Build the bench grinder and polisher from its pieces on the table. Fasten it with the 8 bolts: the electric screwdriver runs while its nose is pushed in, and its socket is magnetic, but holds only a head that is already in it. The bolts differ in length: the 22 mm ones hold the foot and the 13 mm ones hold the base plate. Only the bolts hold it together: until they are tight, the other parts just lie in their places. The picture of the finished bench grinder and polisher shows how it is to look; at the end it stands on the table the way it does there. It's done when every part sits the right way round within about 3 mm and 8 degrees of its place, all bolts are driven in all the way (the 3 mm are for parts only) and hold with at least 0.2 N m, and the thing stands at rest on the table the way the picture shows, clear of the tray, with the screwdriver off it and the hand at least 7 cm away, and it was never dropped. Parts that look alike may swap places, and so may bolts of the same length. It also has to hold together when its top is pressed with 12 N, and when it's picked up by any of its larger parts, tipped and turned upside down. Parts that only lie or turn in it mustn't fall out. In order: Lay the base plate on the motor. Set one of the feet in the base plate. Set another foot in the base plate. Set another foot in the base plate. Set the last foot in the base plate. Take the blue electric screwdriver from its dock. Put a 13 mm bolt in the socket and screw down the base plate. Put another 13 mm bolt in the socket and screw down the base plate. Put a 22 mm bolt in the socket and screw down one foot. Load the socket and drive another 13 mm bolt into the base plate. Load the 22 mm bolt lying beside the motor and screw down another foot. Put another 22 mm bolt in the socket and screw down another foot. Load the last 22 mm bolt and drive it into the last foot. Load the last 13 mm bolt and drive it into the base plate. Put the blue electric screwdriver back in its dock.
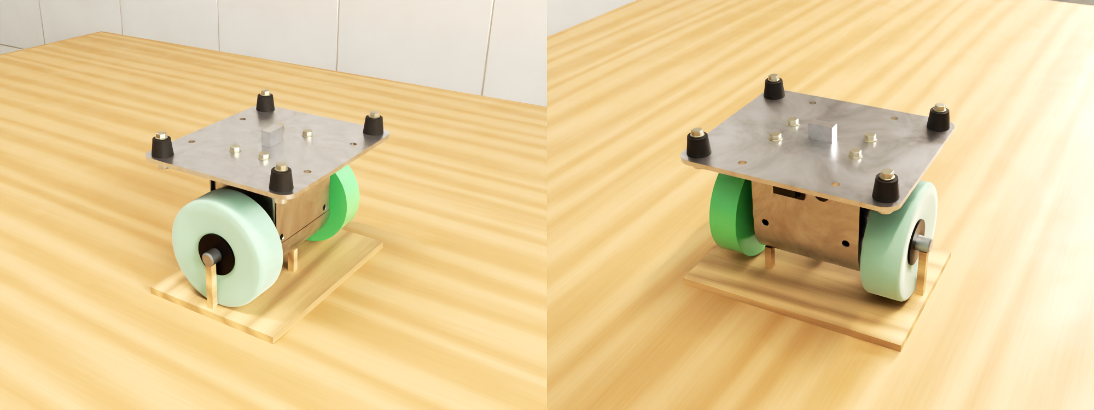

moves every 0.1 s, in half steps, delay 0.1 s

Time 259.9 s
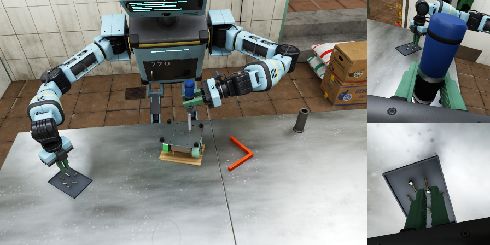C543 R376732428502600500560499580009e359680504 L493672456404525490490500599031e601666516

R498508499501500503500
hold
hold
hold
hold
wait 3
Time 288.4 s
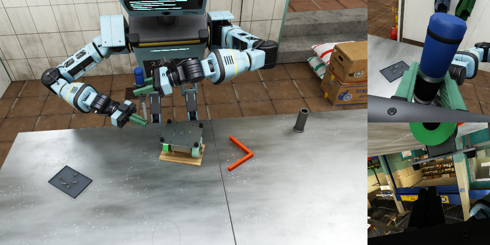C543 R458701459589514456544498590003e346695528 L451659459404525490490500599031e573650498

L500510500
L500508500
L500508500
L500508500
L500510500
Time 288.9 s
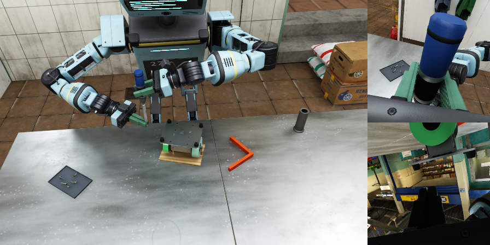C543 R458701459589514456544498590003e346695528 L451661459404525490490500599031e573651498

L500512500
L500512500
hold
R502492501
hold
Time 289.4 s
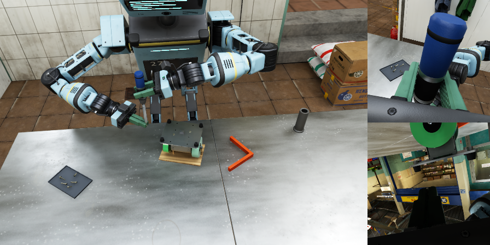C543 R457702459589515456545497589003e346695528 L451662458404525490490500599031e573652498

hold
hold
hold
hold
hold
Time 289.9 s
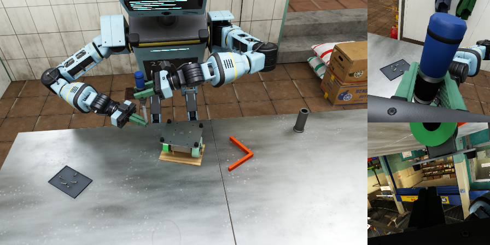C543 R457701459589514456545498589003e346694528 L451663458404525490490500599031e573652498

hold
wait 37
R502498501498500499514
R502498501498500499506
hold
hold
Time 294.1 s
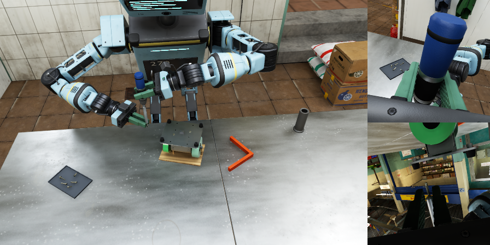C543 R458701459589513456545498590012e346695528 L451664458404526490490500599031e573653498

hold
R500502500500500500497
R495504497501498503500 L504494500
R483510490505498509500 L515486496
R467518480507498519500 L531482500
R450522469508496526500 L549486517
R443522466509494531500 L558490537
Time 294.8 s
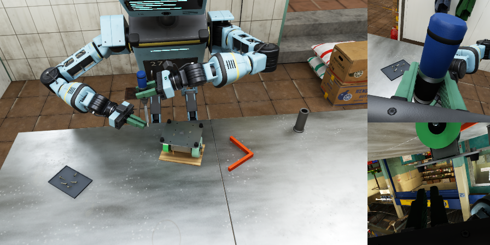C543 R454703457588520458543499590007e346693528 L454662458404525490490500599031e575653499

R438524463510494534500 L563496548
R436524462511492537500 L563502548
R434524462511492537500 L553512541
R434524462511494537500 L536518531
R433526463511494537500 L517526515
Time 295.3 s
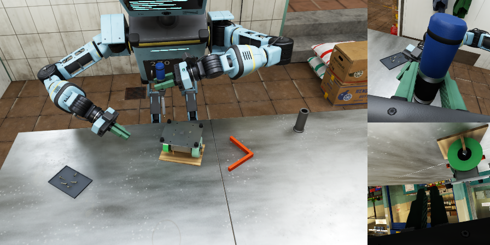C543 R438709447580550467537503593007e345688525 L469662469404525490489500599031e592652509

R433524463512494535500 L506522505
R431524463512494535500e516478466 L502512501
R431522464511494537500
R431522464509492536500
R431522464509492536500
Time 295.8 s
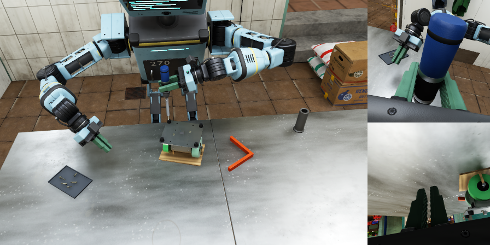C543 R420715437561576478530504595007e350683517 L472666471404525490490500599031e594655511

R431522463511494537500
R433522463511494537500
R431526463509494537500
R431528463509494537500
R432530465511494537500
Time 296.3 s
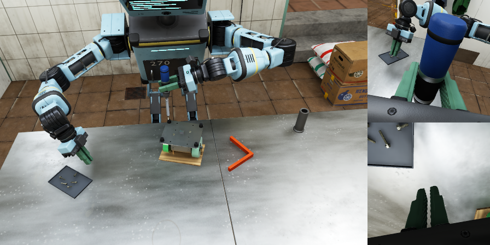C543 R399722426531595490521504598007e360679503 L472666471404525490490500599031e594655511

R438534468509494536500
R445538471508494535500
R457540479508494528500
R473536487506496520500
R487528494501498512500
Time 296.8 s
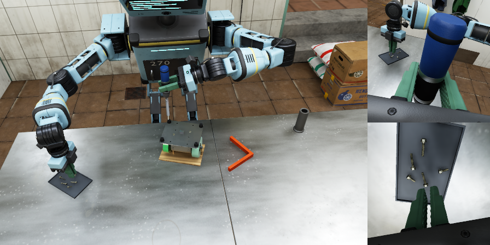C543 R386730419505600500515500599007e370677496 L472666471404525490490500599031e594655511

R496514498
hold
hold
hold
R500502500
hold
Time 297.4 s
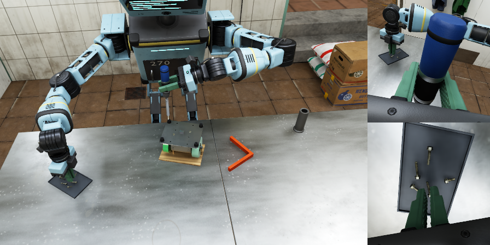C543 R384734418500600500514500599007e372678495 L472666471404525490490500599031e594655511

hold
hold
hold
hold
hold
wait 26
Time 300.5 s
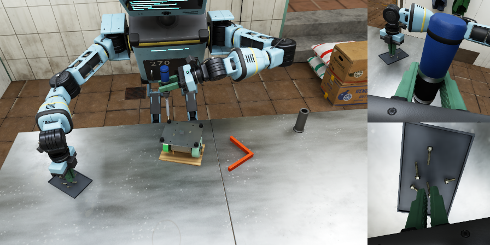C543 R384734418500600500514500599007e372678495 L472666471404525490490500599031e594655511

hold
hold
hold
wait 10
R500504500
R500516500 L502502501
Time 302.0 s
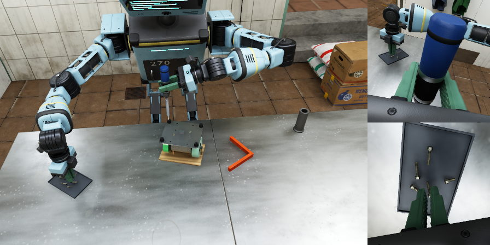C543 R384735418500600500514500599007e372678495 L472666472404525490490500599031e594655511

R500526500 L502506501
R498524499 L502508501
R498516499e501500498 L502506501
hold
hold
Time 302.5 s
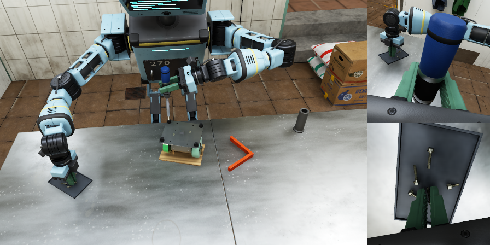C543 R384740418500600500514500599007e373680495 L472667472404525490490500599031e595656511

R500500500
R500502500500500500493
hold
R500500500
hold
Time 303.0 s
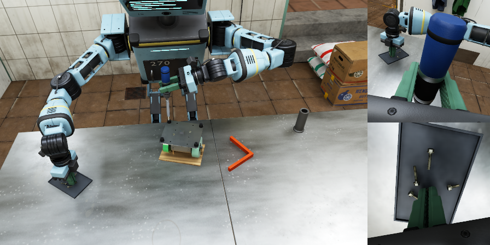C543 R384740418500600500514500599003e373680495 L472667472404525490490500599031e595656511

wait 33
L500500500
L500496500
hold
hold
L503500499
L503504499
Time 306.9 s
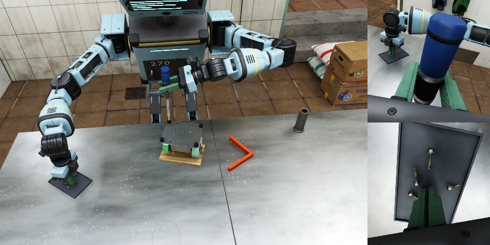C543 R384740418500600500514500599003e373680495 L472667472404525490490500599031e595656511

hold
hold
hold
hold
hold
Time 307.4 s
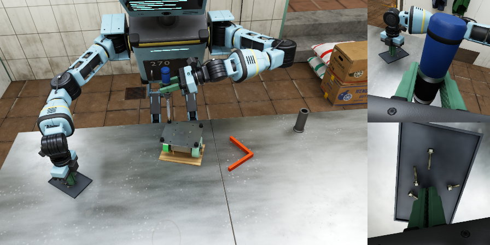C543 R384740418500600500514500599003e373680495 L472667472404525490490500599031e595657511

hold
hold
hold
hold
hold
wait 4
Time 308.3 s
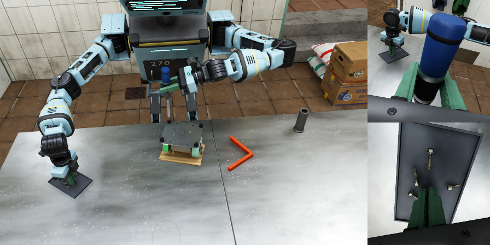C543 R384740418500600500514500599003e373680495 L472667471404525490490500599031e595656511

hold
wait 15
L500500500
L500504500
L500508500
L497508501
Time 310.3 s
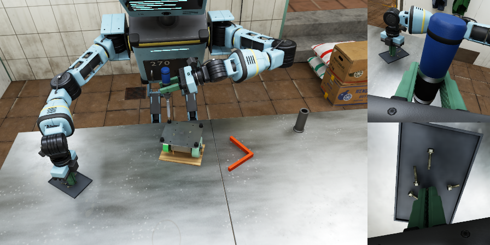C543 R384740418500600500514500599003e373680495 L472668471404525490490500599031e595657511

L497508501
L500508500
L502508501
L502506501
L500506500
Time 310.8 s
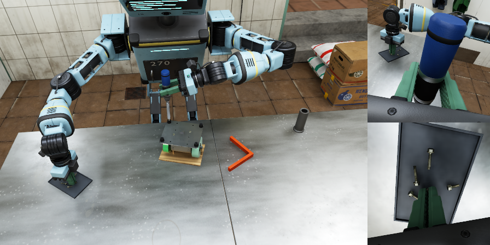C543 R384740418500600500514500599003e373680495 L472670471404525490490500599031e595658511

hold
hold
hold
hold
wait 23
R502494501
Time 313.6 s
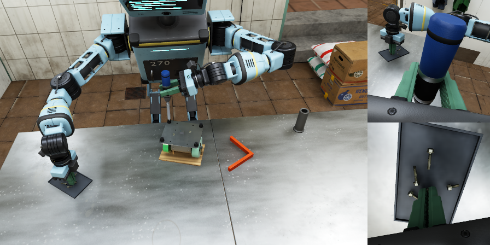C543 R384740418500600500514500599003e373680495 L472671471404525490490500599031e595659511

R505478503500500496500 L500506500
R512462508499500488500 L500510500
R526452515497500479500 L500512500
R540450524495500469500 L498512499
R553456532496498462500
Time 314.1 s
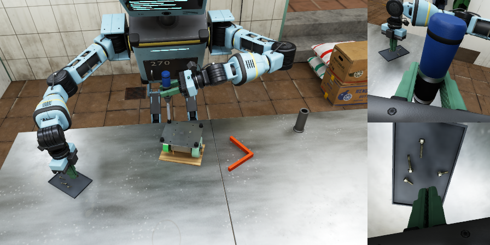C543 R389730422514599497514500599003e366678499 L472672472404525490490500599031e595659511

R561462538496498462500
R565466540496498462500
R567470541495500460500e461510539
R569474542495500460500 L500508500
R569476542495498460500
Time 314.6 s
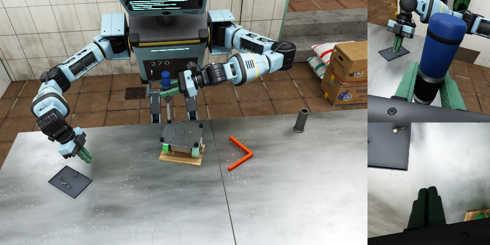C543 R406720433547588493513500599003e356681509 L472672472404525490490500599031e595659511

R568476544497498461500
R568476544497498461500
R569476542495498460500 L498508499
R567476541495500460500
R566476543497500461500
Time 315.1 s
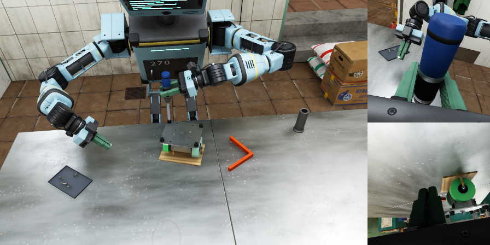C543 R424714444575566491512500599003e350687518 L472672472404525490490500599031e595659511

R568476544496498462500e486518529
R569476540494498462500 L500508500
R569476537494500462500
R570474534497500461500
R568472528496498462500 L498508499
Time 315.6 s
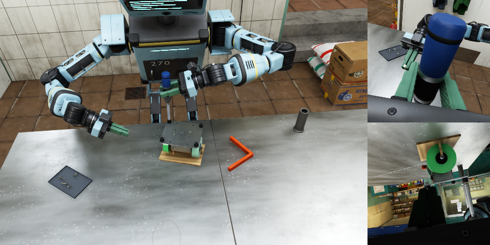C543 R443707455593535489512500599003e348694525 L472672472404525490490500599031e595660511

R567474521495498464500
R560478513497498470500e524540496
R548484506499500479500 L498508499
R532490502499500488500
R515496501 L500508500
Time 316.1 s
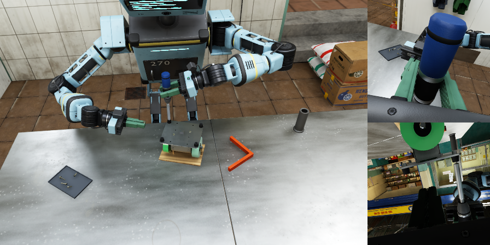C543 R456702459599513489511500599003e353702524 L472673472404525490490500599031e595660511

L500508500
hold
L498508499
hold
L498508499
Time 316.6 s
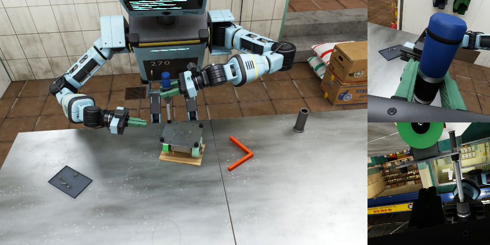C543 R457701459599512490511500599003e354704524 L472673472404525490490500599031e595660511

hold
L500508500
hold
L498508499
L498510499
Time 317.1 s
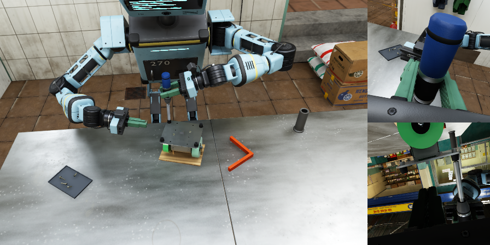C543 R457701459599512490511500599003e354704524 L472673472404525490490500599031e595660511

hold
hold
hold
hold
hold
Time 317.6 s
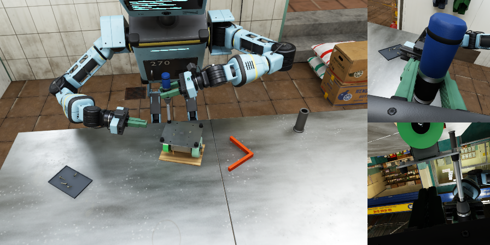C543 R457701459599512490511500599003e354704524 L472673472404525490490500599031e595660511

hold
hold
hold
hold
hold
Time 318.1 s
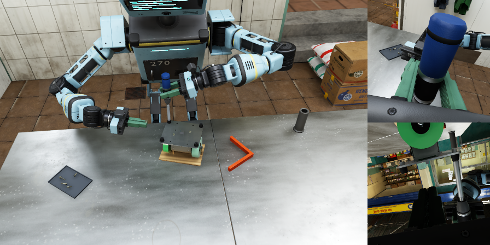C543 R457701459599512490511500599003e354704524 L472673471404525489489500599031e595660511

hold
hold
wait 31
L500498500
L500482500e499480502
L500464500
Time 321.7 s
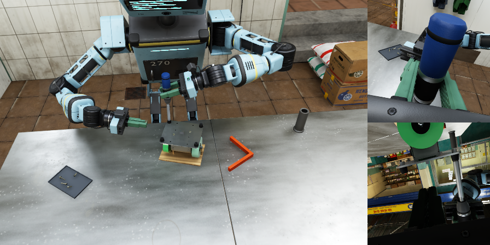C543 R457701459599512490511500599003e354704524 L472673472404525490490500599031e595660511

L501444498
L492444494
L479444488
L458462476
L438484463
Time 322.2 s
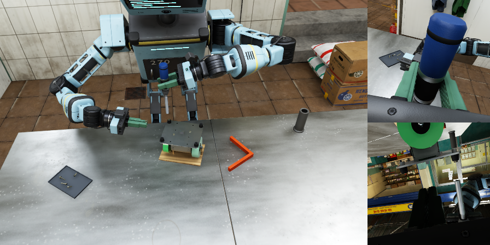C543 R457701459599512490511500599003e354703524 L469660470404525490490500599031e590651508

L428498456
L430502457
L445502467
L461500479
L477498487
